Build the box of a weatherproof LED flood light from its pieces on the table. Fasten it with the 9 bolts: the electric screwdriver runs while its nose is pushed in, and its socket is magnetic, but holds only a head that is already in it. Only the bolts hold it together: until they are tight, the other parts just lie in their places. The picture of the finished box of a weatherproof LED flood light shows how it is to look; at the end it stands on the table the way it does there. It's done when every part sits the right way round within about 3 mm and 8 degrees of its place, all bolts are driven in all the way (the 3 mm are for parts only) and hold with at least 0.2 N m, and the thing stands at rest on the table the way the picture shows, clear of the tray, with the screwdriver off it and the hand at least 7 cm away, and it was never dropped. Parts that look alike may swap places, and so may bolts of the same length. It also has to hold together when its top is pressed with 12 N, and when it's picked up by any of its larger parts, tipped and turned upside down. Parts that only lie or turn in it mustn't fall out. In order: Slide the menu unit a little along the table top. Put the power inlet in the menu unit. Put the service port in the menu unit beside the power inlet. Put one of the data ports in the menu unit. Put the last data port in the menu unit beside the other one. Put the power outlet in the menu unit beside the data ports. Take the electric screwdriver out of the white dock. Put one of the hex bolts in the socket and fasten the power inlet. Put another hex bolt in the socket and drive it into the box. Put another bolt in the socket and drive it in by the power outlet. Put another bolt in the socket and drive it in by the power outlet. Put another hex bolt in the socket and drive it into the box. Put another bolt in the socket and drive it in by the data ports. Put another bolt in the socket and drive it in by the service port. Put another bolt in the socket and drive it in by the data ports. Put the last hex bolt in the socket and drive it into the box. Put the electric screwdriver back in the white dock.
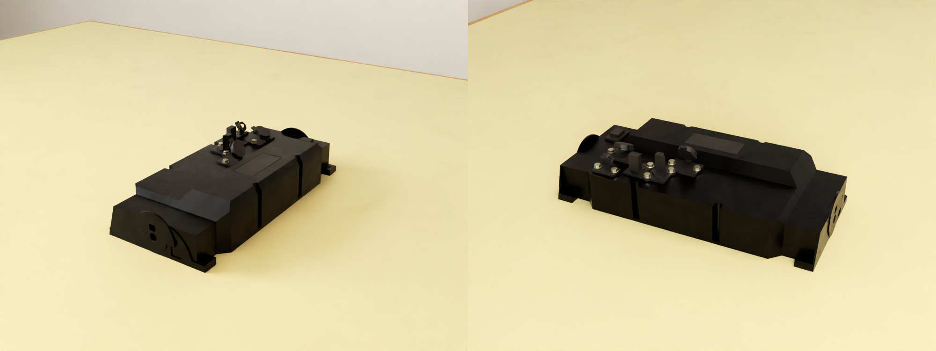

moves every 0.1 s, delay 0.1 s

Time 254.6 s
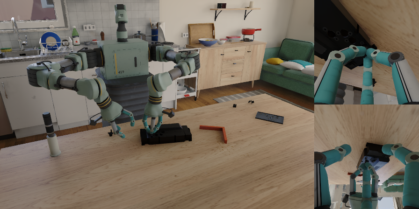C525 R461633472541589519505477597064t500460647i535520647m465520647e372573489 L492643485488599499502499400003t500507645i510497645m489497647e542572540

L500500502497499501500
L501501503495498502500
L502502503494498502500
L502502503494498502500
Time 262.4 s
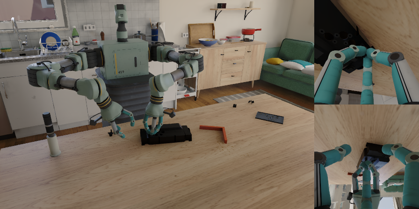C525 R461633472541589519505477597064t500460647i535520647m465520647e372573489 L492645485485598489506490401003t500507645i510497645m489497647e547575544

L502500502
hold
L503500501
Li494499498
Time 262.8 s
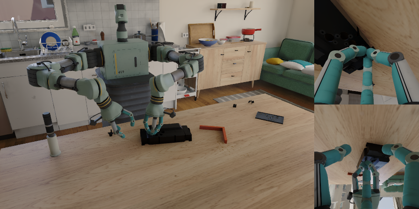C525 R461633472541589519505477597064t500460647i535520647m465520647e372573489 L492645485485598489506490401003t500507645i510498645m489497647e548575544

hold
L502500502
hold
L501500502500500497500
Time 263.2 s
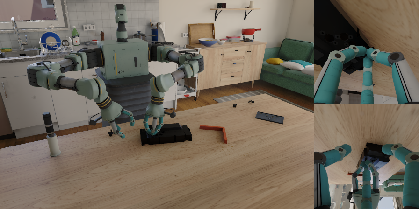C525 R461633472541589519505477597064t500460647i535520647m465520647e372573489 L492645485485598489506490401003t500507645i510497645m489497647e548576544

L499500501501500494500
L497500500501500489500
L496501500501500487500
L496501500502500486500
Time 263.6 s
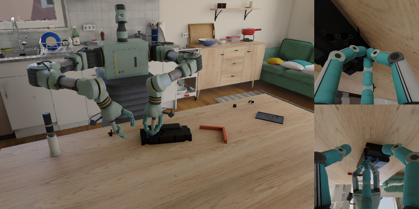C525 R461633472541589519505477597064t500460647i535520647m465520647e372573489 L492645485492599490505491401003t500507645i510497645m489497647e545574542

L496501501502500488500
L498500501501500492500m511503494
L499501501i495500498
L500501501
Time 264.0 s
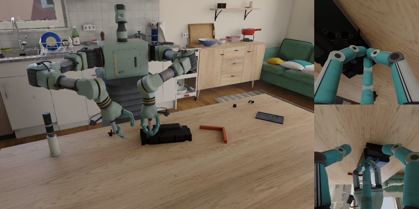C525 R461633472541589519505477597064t500460647i535520647m465520647e372573489 L491646485505600492504492400003t500507645i510497645m489497647e537570538

L500502502
L500502502
L500503502m511502495
L500502501i495500499
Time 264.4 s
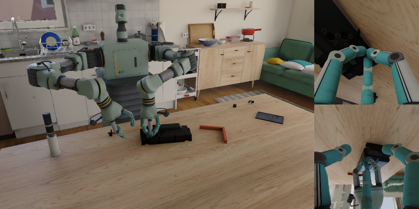C525 R461633472541589519505477597064t500460647i535520647m465520647e372573489 L491647485505600492504492400003t500507645i510497645m489497646e537571538

L500502501
L500502501
hold
L500501502
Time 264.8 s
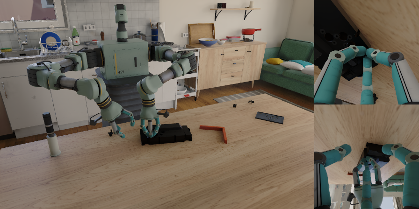C525 R461633472541589519505477597064t500460647i535520647m465520647e372573489 L491648485505600492504492400003t500507645i510497645m489496647e537571538

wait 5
Lm510503494
hold
Li494500498
L500501502500500500500
hold
Lm511503495
hold
hold
hold
hold
Lm510503495
Li494499498
hold
hold
hold
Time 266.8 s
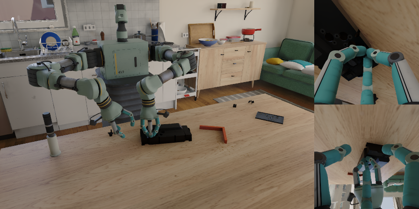C525 R461633472541589519505477597064t500460647i535520647m465520647e372573489 L491648485506600492504492400003t500507645i510497645m489497646e536571538

Lt500499500i496499499m506502497
Lt500499500i499500500m501500500
L500500501t500501500i501499500m499499500
L500499501t500503500i502499500m497499500
Lt500504500i504498500m496498500
L500498502t500508500i506496500m494496500
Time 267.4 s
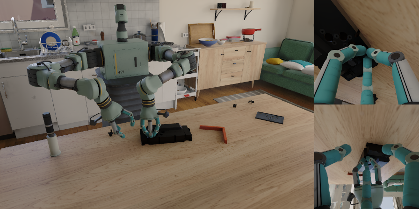C525 R461633472541589519505477597064t500460647i535520647m465520647e372573489 L491648485506600492504492400006t500509645i512497645m488496646e536571538

L500497502t500507501i507494502m494495501
L501495503t500506501i505494502m495494501
L500492502i500497501m498497501
L500486502t500502500m500499500
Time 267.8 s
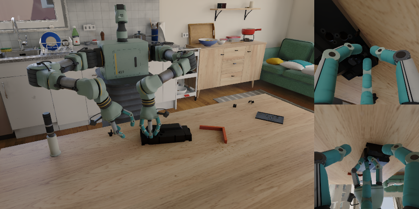C525 R461633472541589519505477597064t500460647i535520647m465520647e372573489 L491647485506600492504492400021t500517646i518491646m483491647e536571538

L499480501t500508500i504497500m495497500
L499474501
L500472501t500507500i505497500
L500475502t500506500i505497500m495497500
